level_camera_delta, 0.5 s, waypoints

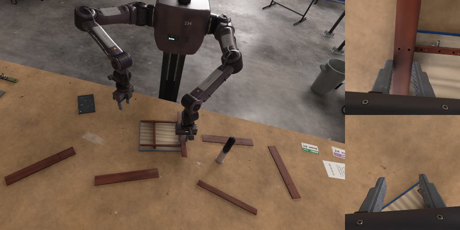R -153 896 781, 0 100 -1, 53 1 85, 49. L 183 990 646, 0 100 -1, -100 0 -7, 28. Base. Camera 1038, 10 77 63, 99 -12 0

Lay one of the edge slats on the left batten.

R500500500 L499502500500500500494 B500500500
